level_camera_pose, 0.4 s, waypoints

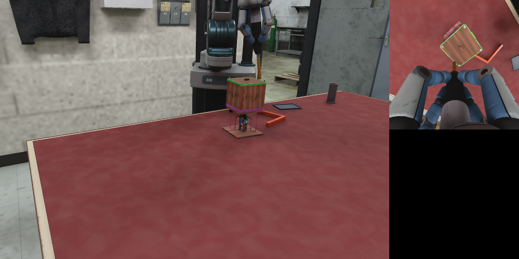R 205 62 1024, 16 99 -1, 87 -13 48, 25, tips 0 -20 156, 22 0 157, 0 24 157, -22 0 157. Base. Camera 1169, 1 36 93, 100 -2 0
R551516506516599499587487548025t500500500i500500500m500500500r500500500 B500500500

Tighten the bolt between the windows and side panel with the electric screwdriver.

R564514508501600501589498546011t500525485i462500474m500460473r537500475
